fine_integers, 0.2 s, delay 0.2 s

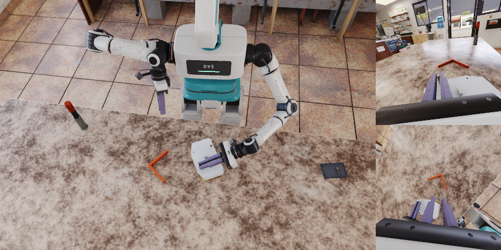R 337 -200 1089, 34 0 -94, -86 -39 -32, 21. L 495 -13 854, 32 -89 -32, -94 -34 1, 11. Base. Camera 1091 85 2176, -53 -12 -84, -11 99 -7
33723,-20011,108933,-24316,16087,-4279,2137,49454,-1294,85446,17319,-12065,12349,1075,0,0,0

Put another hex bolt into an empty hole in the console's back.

33701,-20004,108933,-24339,16083,-4259,2137,49441,-1302,85129,17323,-12070,12339,0,1,1,2
